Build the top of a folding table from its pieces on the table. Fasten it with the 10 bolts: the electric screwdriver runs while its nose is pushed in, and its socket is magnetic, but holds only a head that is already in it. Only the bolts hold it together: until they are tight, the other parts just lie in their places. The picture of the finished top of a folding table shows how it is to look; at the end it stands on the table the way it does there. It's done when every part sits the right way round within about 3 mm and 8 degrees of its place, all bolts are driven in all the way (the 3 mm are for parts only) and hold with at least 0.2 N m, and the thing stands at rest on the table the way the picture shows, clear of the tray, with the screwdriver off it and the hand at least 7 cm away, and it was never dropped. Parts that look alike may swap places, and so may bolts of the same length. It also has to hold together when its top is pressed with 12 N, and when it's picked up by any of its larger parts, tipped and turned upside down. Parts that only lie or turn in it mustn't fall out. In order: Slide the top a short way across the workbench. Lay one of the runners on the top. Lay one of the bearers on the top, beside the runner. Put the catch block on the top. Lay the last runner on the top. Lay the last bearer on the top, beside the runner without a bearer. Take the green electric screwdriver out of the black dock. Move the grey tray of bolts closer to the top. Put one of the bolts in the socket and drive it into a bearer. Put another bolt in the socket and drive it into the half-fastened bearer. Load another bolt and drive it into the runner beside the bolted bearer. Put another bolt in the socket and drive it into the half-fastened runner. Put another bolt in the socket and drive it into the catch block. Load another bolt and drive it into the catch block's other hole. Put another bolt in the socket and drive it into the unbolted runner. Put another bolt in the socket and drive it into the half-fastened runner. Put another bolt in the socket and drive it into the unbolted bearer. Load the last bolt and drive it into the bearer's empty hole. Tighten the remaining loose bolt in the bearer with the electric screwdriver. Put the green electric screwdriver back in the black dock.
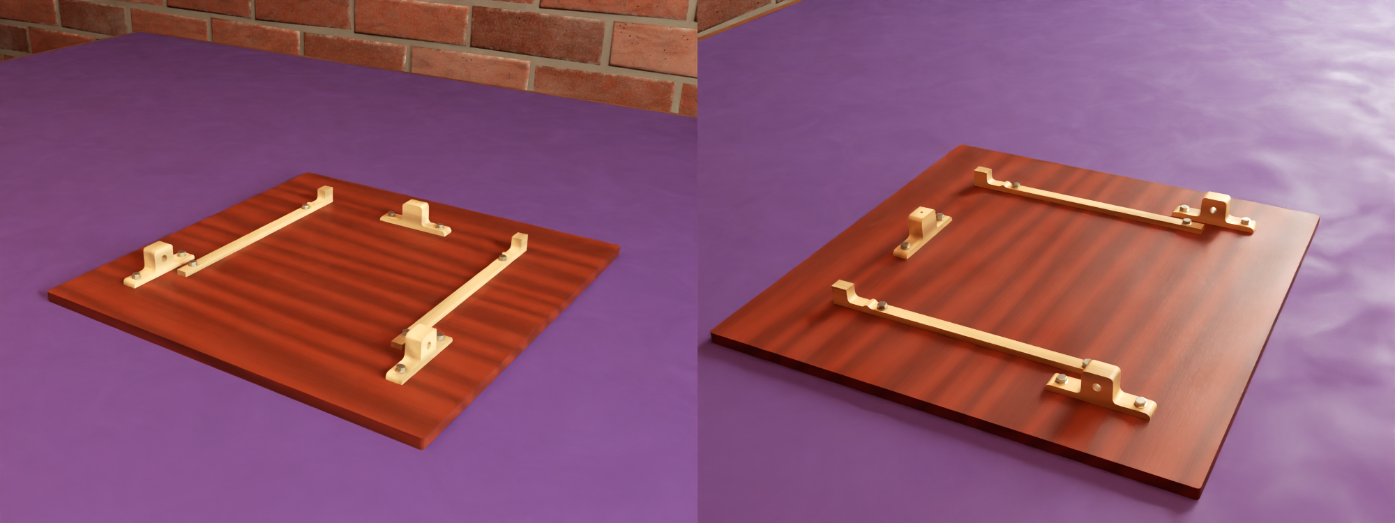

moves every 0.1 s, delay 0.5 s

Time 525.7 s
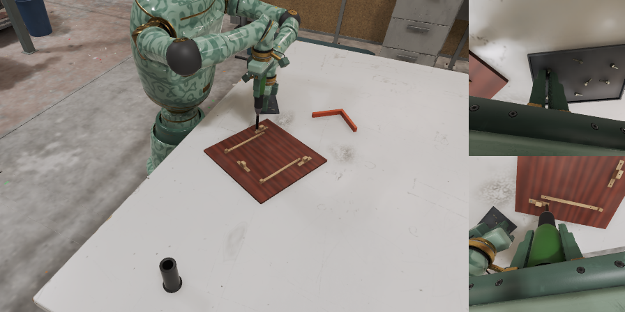C543 R521655497499600501455500411036e468598449 L532699536500600500530500595006e558632602

hold
hold
L500500501500500500495
hold
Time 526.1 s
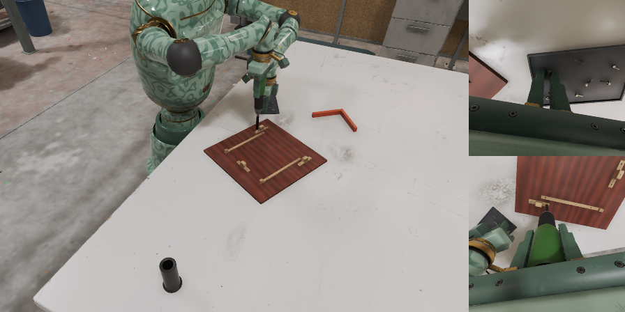C543 R522655497499600501455500411036e468599449 L532699536500600500530500595010e558633603

hold
hold
hold
hold
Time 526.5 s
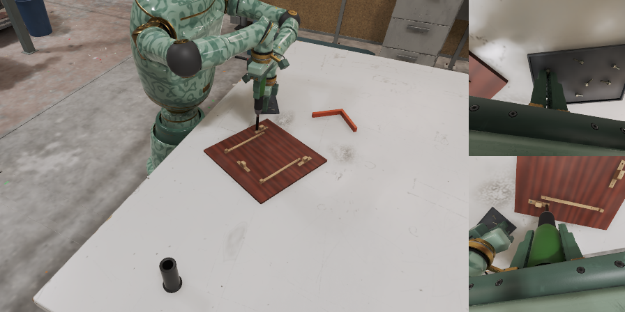C543 R521656497499600501455500411036e468599449 L532699536500600500530500595002e558633602

hold
hold
hold
hold
hold
hold
hold
hold
hold
hold
hold
hold
hold
L499500500
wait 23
R499499501 L499499501
R499500501 L499495501500499500500
R499502500 L500489500500497500500
R500503500 L500483499499493501500
R500504500 L499479497498489502500
R499506501 L500478494496483506500
